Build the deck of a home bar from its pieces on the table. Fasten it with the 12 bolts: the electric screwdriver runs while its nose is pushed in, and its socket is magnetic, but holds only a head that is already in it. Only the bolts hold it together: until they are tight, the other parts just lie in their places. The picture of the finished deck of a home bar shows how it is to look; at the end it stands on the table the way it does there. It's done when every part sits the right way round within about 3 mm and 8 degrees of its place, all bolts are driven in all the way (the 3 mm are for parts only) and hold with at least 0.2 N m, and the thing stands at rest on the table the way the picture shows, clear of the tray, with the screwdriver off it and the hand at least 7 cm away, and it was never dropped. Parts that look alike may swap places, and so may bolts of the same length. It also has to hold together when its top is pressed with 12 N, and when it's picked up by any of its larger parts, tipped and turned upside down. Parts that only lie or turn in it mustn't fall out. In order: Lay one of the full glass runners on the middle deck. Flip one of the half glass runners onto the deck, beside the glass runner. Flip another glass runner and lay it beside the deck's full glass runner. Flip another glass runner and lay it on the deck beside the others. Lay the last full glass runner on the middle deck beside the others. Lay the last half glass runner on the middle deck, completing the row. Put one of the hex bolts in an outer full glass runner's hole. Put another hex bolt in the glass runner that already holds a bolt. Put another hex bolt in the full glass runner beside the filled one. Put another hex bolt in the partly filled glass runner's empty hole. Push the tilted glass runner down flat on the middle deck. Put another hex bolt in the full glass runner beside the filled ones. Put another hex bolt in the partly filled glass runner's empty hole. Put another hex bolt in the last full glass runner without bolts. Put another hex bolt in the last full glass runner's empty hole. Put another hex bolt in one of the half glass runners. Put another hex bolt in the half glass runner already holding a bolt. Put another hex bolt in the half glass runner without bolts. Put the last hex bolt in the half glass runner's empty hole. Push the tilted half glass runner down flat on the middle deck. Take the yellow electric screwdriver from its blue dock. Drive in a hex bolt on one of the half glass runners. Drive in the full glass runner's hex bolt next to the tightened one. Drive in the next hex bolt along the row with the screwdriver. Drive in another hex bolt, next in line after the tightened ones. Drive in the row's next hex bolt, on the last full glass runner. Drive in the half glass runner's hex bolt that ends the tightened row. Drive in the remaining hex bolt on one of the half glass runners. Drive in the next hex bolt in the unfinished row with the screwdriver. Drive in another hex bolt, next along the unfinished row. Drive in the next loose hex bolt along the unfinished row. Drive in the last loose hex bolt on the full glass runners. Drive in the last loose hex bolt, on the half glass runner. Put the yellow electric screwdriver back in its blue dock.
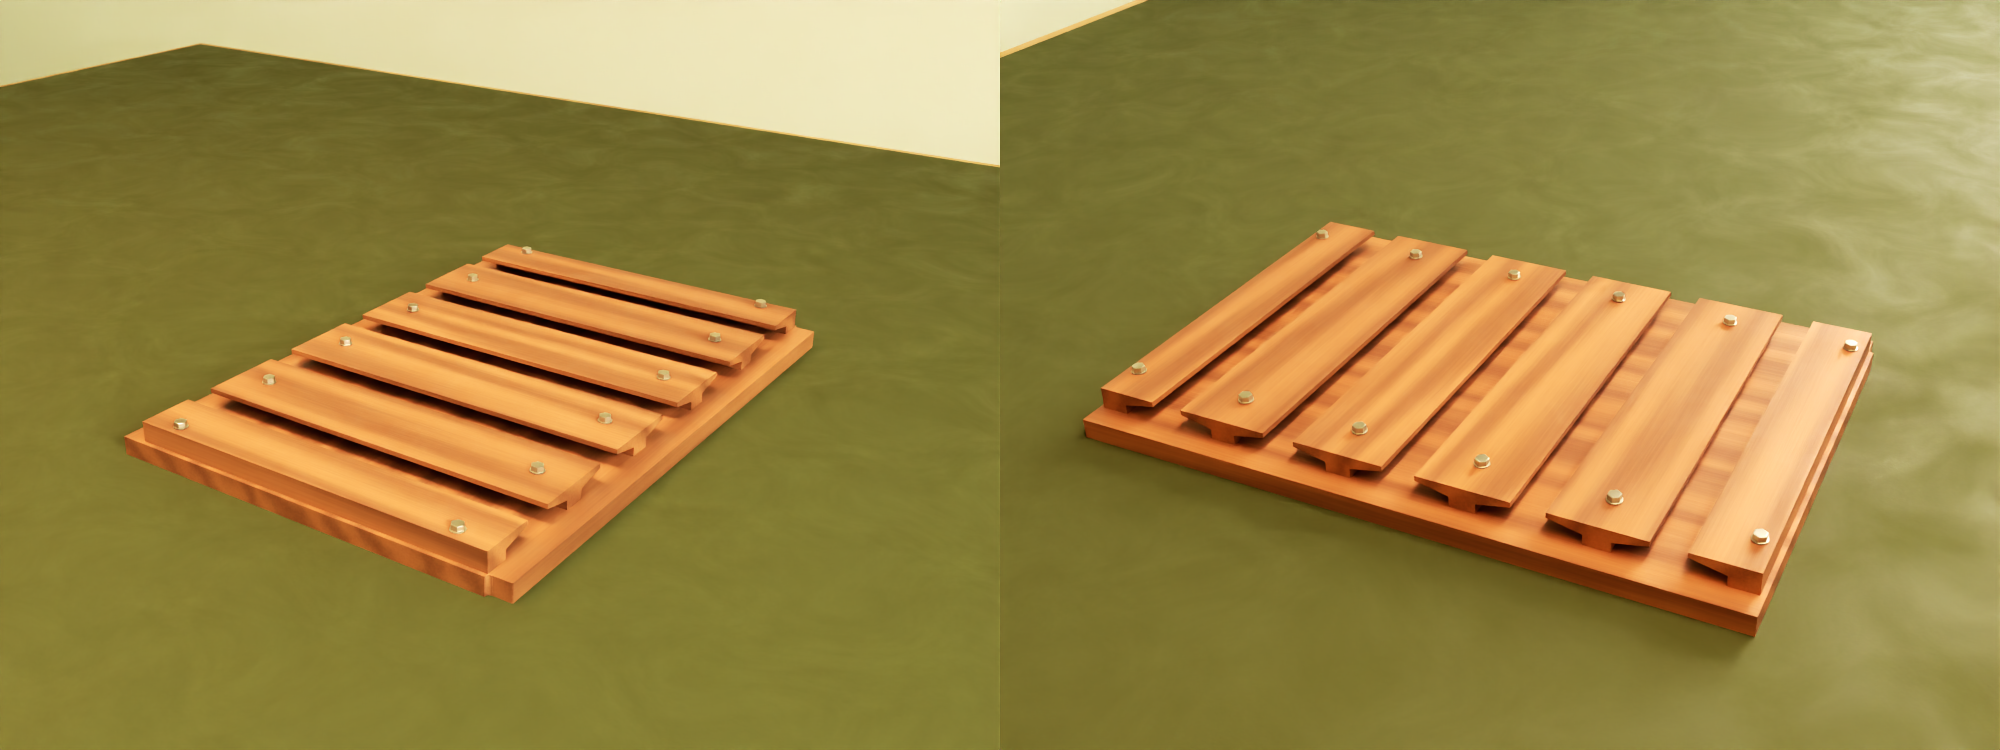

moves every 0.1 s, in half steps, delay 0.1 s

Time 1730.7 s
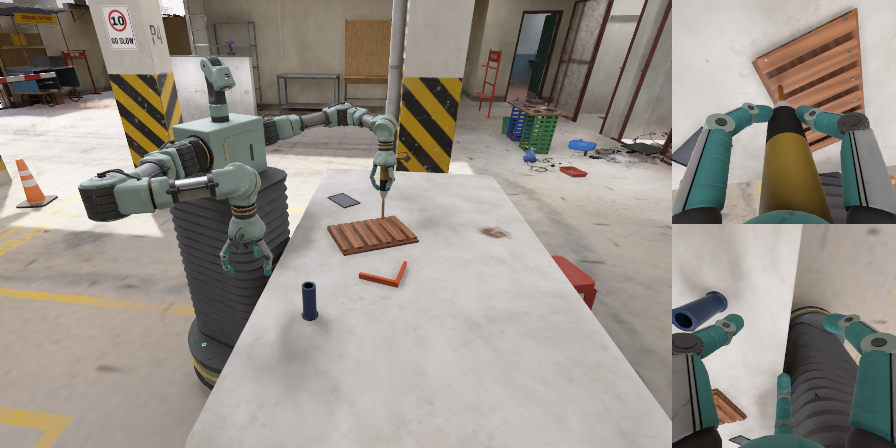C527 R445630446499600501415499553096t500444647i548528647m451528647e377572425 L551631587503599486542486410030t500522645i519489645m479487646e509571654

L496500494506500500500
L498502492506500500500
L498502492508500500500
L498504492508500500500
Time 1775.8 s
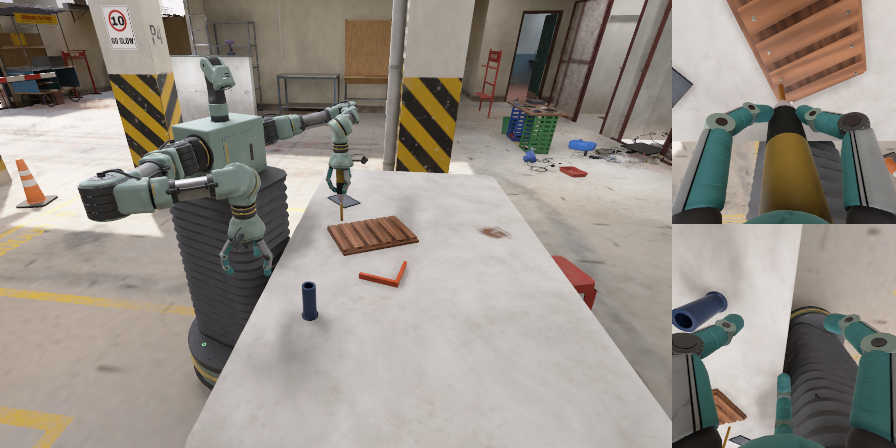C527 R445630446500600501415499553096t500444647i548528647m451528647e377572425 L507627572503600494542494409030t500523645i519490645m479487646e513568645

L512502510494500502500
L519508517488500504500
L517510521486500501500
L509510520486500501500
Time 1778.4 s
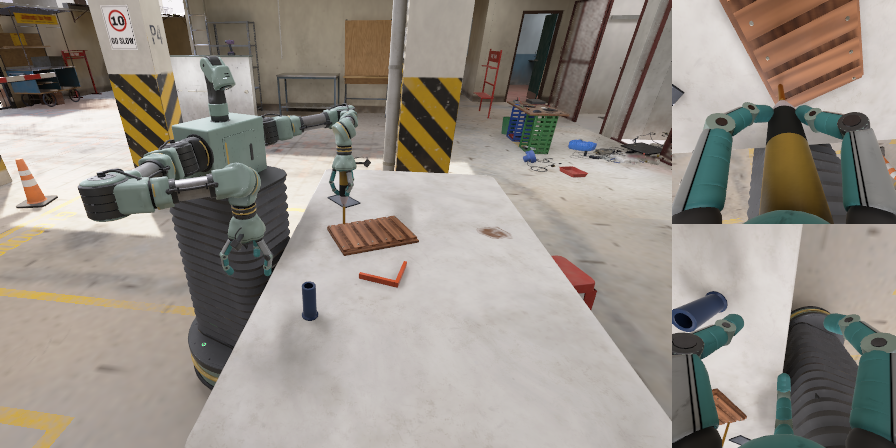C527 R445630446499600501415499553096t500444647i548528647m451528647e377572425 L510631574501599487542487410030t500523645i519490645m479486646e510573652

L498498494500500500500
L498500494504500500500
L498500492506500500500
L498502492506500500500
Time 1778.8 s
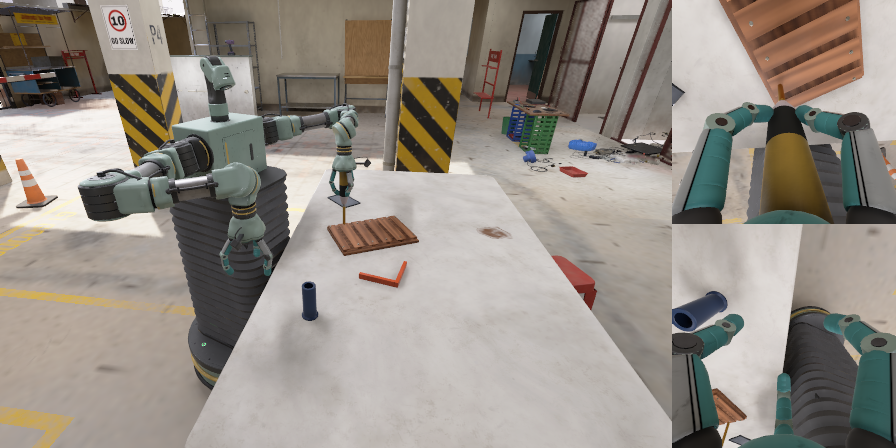C527 R445630446500600501415499553096t500444647i548528647m451528647e377572425 L510631573501599488542488410030t500523645i519490645m479486646e511572651

L498504490506500500500
L498504492506500500500
L498504492506500500500m537527468
L498506496506500500500
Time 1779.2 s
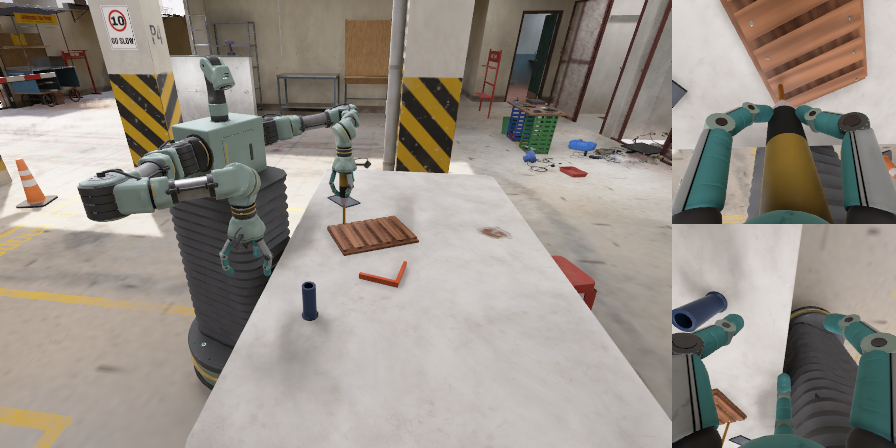C527 R445630446500600501415499553096t500444647i548528647m451528647e377572425 L510632572501600492542492410030t500523645i519490645m479486646e513571647

Li463519471
L498506502
L500506504
L500508506
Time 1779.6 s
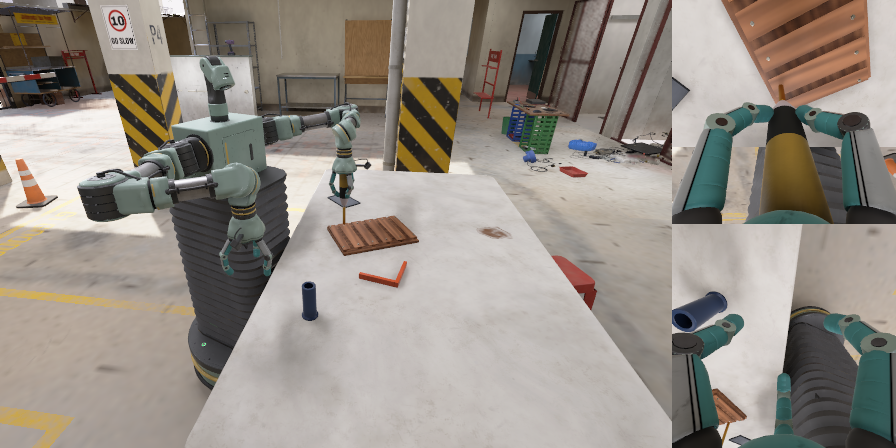C527 R445630446500600501415499553096t500444647i548528647m451528647e377572425 L510632571502600495542495409030t500523645i519490645m479487646e514571644

Lm538526468
L498510504
hold
L498510502
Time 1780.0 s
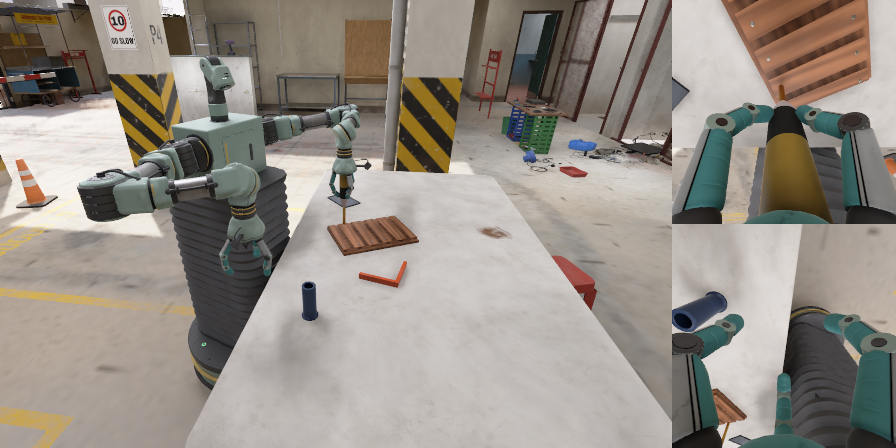C527 R445630446500600501415499553096t500444647i548528647m451528647e377572425 L510632571502600495542495409030t500523645i518490645m479487646e513571645

L498510502
hold
L498510504
hold
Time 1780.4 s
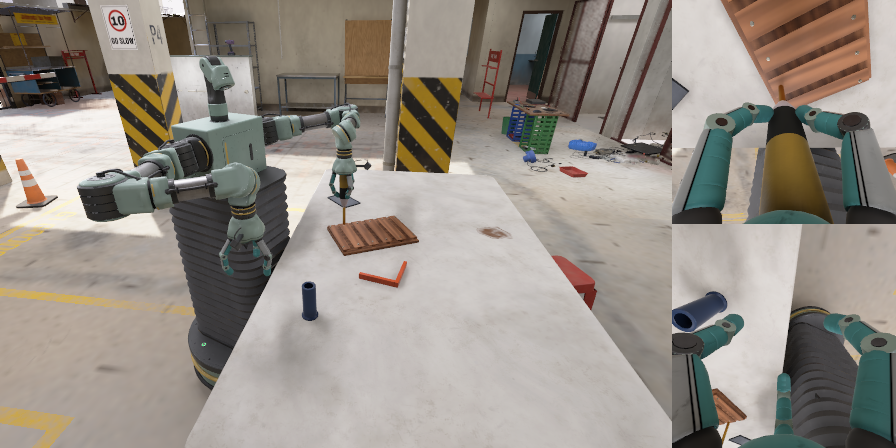C527 R445630446500600501415499553096t500444647i548528647m451528647e377572425 L510633571502600495542495409030t500523645i519489645m479487646e514571644

hold
hold
hold
hold
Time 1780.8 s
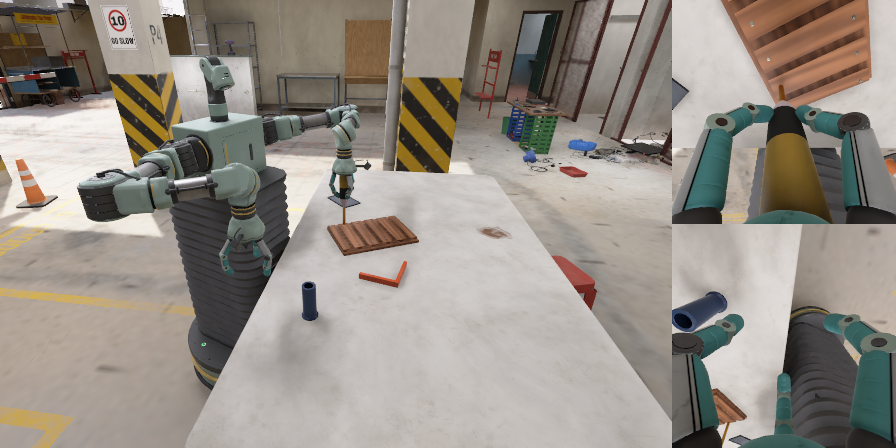C527 R445630446500600501415499553096t500444647i548528647m451528647e377572425 L510633571502600495542495409030t500523645i519489645m479487646e514571644

hold
hold
hold
hold
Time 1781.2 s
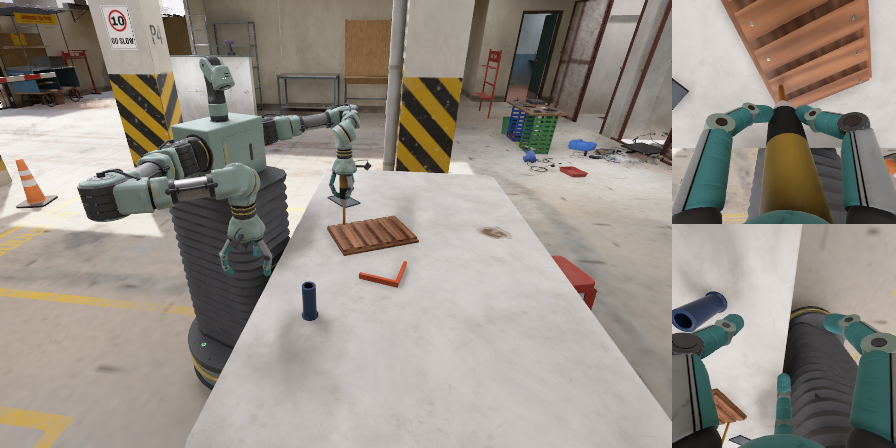C527 R445630446500600501415499553096t500444647i548528647m451528647e377572425 L510633571502600495542495409030t500523645i519490645m479487646e514571644

hold
L498508504
L500510504
L500514504
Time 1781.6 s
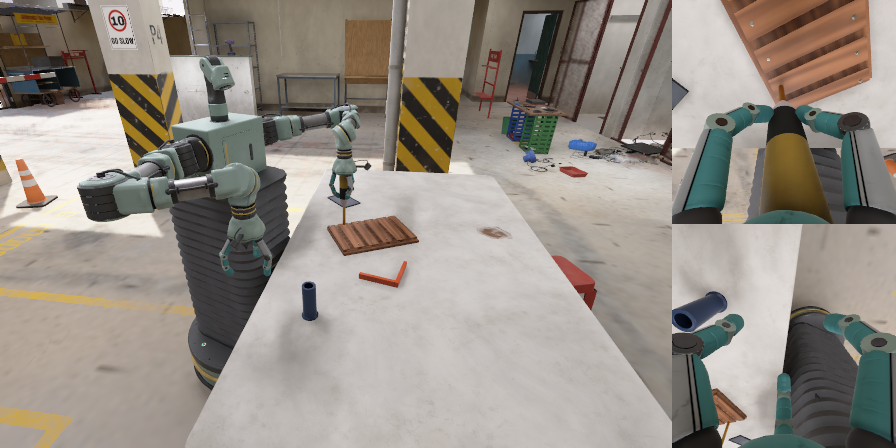C527 R445630446500600501415499553096t500444647i548528647m451528647e377572425 L510633571502600495542495409030t500523645i519490645m479487646e514571644

L500518504
L500522504
L500522502
Li464521471m539524469
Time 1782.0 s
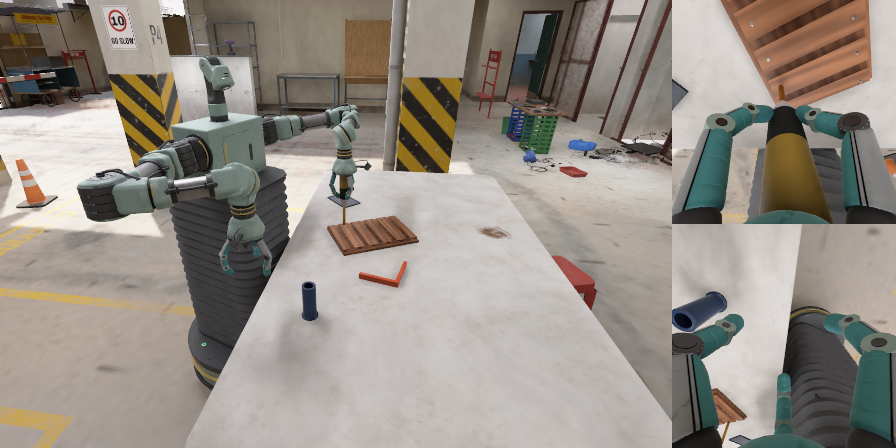C527 R444630446500600501415499553096t500444647i548528647m451528647e377572425 L510633571502600495542494409030t500523645i518489645m479487646e514572645

L500522502
hold
hold
hold
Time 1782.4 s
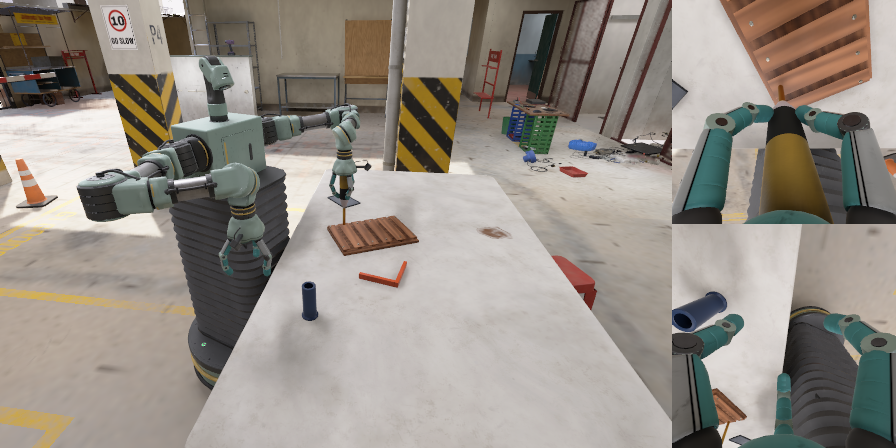C527 R444630446500600501415499553096t500444647i548528647m451528647e378572425 L510633571502600495542495409030t500522645i519490645m479486646e514572644

hold
hold
L498522504
hold
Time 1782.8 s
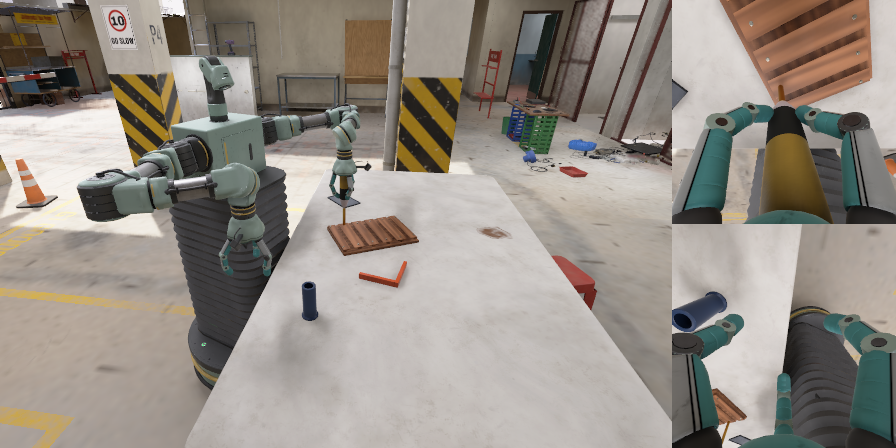C527 R444630446500600501415499553096t500444647i548528647m451528647e378572425 L510634571501600495542495409030t500522645i519490645m479486646e514572644

hold
hold
hold
L500522506
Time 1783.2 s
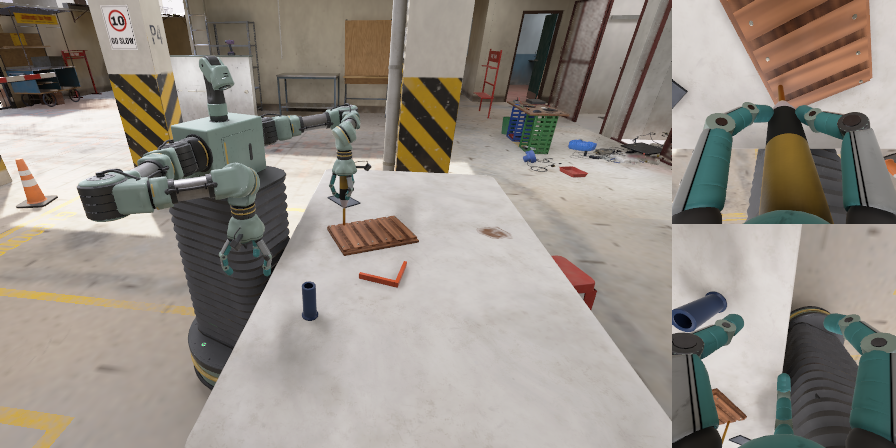C527 R444630446500600501415499553096t500444647i548528647m451528647e378572425 L510634571502600495542495410030t500522645i519490645m479486646e514572644

hold
hold
L500522504
hold
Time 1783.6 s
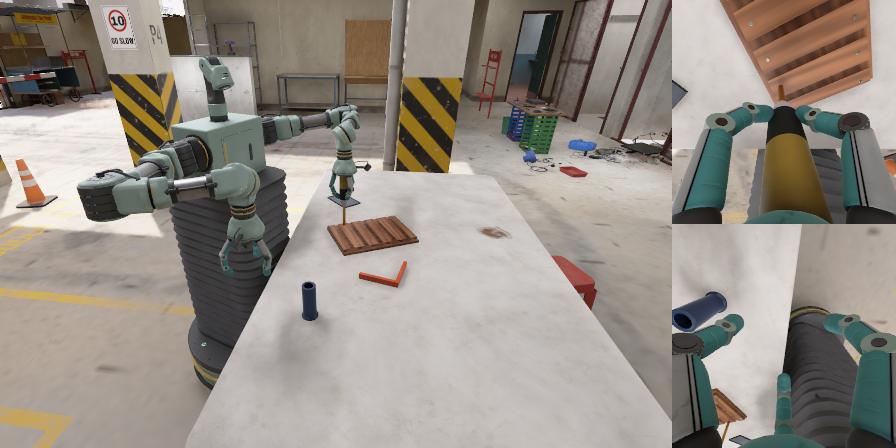C527 R444630446500600501415499553096t500444647i548528647m451528647e378572425 L510634571502600495542495409030t500522645i519490645m479486646e514572644

L500522504
hold
hold
L498522504
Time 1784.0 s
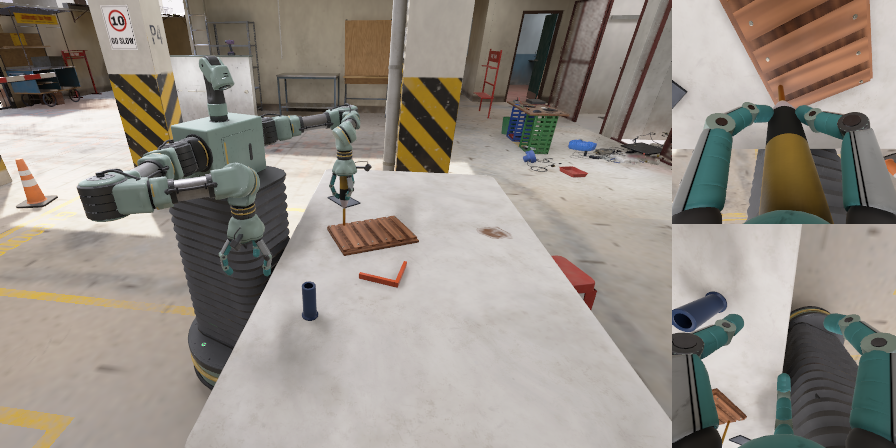C527 R444630446500600501415499553096t500444647i548528647m451528647e378572425 L510634571501600495542495409030t500522645i519490645m479486646e514572644

hold
L498522506
hold
hold
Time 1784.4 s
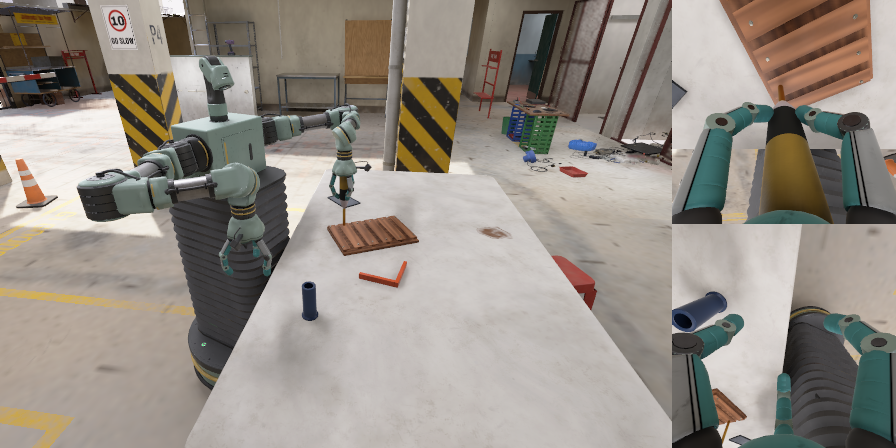C527 R444630446500600501415499553096t500444647i548528647m451528647e378572425 L510634571502600495542495410030t500522645i519490645m479486646e514572644

hold
hold
hold
hold
